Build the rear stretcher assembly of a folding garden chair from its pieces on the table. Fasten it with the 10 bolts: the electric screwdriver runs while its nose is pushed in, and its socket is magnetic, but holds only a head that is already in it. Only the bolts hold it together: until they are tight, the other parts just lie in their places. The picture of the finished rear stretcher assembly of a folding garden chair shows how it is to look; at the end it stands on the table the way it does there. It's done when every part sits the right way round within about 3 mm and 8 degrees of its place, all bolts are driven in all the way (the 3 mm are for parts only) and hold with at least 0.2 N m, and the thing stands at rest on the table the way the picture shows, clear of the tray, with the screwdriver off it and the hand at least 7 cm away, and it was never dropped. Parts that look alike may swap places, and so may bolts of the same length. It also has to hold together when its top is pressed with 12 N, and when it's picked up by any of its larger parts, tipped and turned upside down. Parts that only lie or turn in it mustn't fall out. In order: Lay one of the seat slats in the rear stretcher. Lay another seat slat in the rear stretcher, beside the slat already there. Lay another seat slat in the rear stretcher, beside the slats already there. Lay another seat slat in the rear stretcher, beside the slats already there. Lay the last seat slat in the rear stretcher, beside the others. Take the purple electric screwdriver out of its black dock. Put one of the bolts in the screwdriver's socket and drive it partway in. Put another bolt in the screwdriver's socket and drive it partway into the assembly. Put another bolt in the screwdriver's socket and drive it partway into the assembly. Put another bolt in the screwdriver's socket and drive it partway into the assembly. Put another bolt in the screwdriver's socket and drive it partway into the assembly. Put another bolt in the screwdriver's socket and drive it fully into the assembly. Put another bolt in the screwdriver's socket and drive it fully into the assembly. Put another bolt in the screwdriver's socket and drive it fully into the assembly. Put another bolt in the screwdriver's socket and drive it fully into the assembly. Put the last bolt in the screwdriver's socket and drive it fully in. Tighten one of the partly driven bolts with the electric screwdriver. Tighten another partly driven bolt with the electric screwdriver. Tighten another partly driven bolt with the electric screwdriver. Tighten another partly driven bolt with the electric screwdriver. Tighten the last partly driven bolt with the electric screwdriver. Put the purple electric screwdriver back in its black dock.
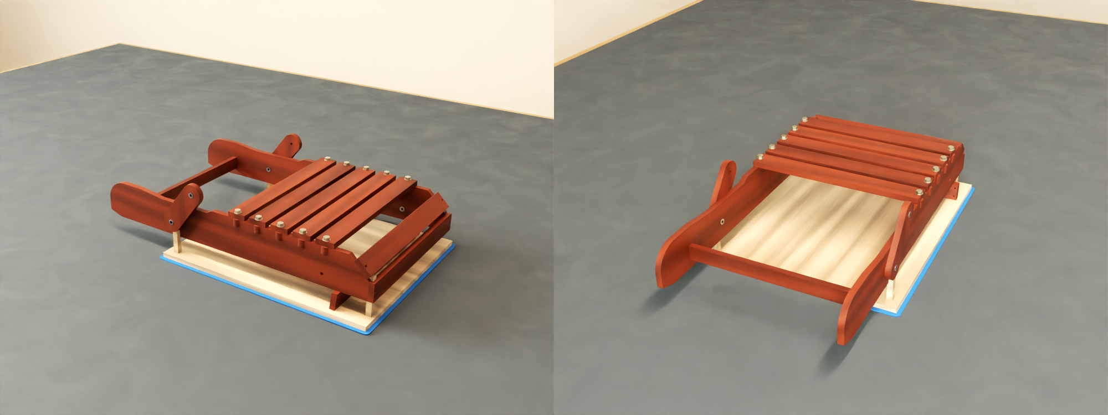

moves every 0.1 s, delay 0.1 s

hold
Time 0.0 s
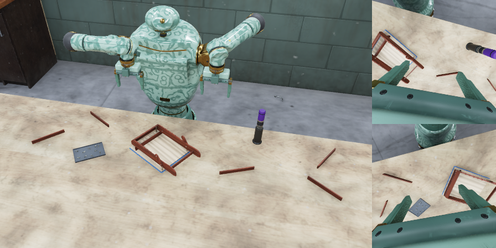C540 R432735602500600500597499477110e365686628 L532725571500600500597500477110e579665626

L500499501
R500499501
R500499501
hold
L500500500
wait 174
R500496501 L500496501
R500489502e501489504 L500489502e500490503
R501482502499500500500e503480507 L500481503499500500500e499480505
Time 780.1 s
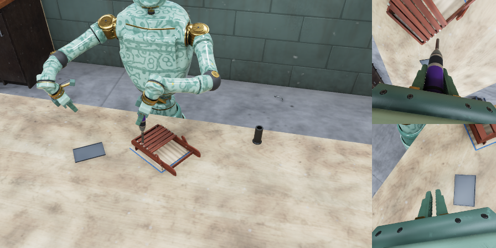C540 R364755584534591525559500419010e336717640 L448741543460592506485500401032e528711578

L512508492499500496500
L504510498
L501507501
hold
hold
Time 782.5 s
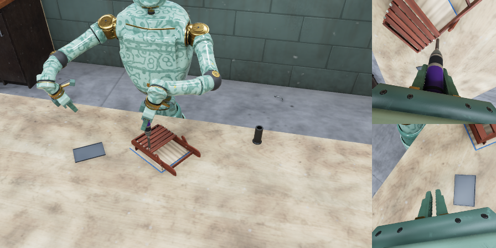C540 R364755584534591525559500419010e336717640 L452745540465593505485500401032e528710578

hold
hold
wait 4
L501500500
L504502499
L504504499
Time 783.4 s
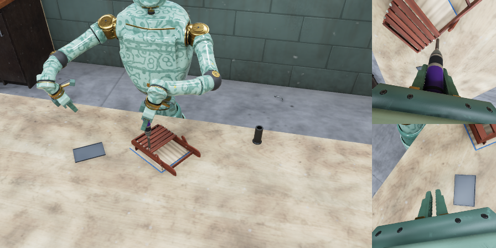C540 R364755584534591525559500419010e336717640 L452745540465593505485500401032e528711579

L502504500
L501503501
L500501501
L500501501
L500501501
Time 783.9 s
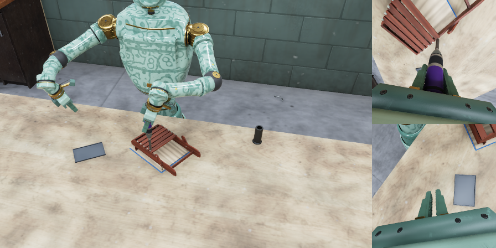C540 R364755584534591525559500419010e336718640 L453748539465593505485500401032e529712579

L501501501
L500500501
L500500501
hold
hold
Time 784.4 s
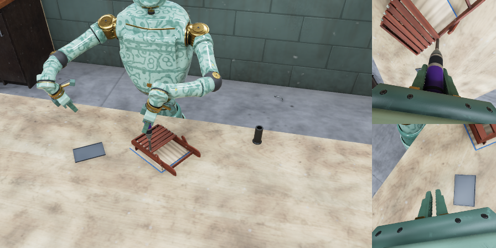C540 R364755584534591525559500419010e336717640 L453749540465593506485500401032e529713579

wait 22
L500500501
L500501501
hold
L500500501
L501500500
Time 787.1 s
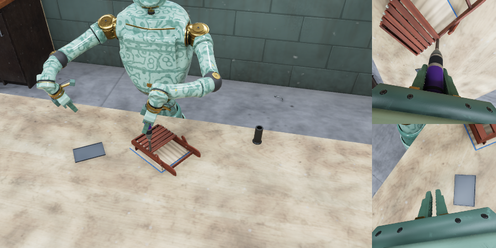C540 R364755584534591525559500419010e336718640 L453750540465593505485500401032e529713579

hold
L502499501
L501499502
L499499502
L498499501
